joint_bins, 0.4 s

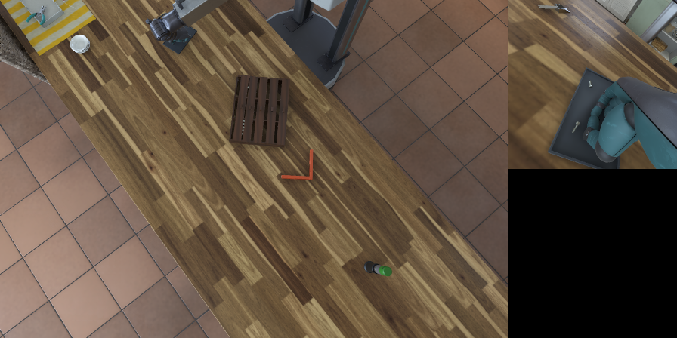R joints 12 74 239 -17 -97 163, 661 -198 -4, 20 -13 -97, -97 -18 -18, 0, tips 18 42 102, 20 54 101, 7 32 75, -8 29 68, -17 30 60. Torso joints 663. Base. Camera 926 781 1434, -11 -17 -98, -79 61 -2

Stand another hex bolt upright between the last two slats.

128 128 129 128 128 128 0 128 128 128 128 128 128 128 128 128 128 129 127 128 128 128 128 128 128 128
